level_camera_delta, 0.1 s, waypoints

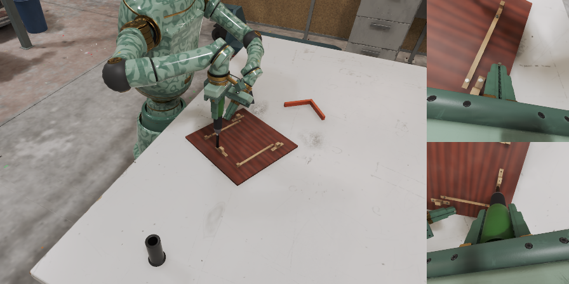R 18 612 818, 0 100 0, -45 0 -90, 36. L 61 769 991, -48 70 -54, -75 0 66, 2. Base. Camera 792, 0 68 74, 100 0 0

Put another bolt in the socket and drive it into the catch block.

R501502500501500499464 L500503500502500499498 B500500500
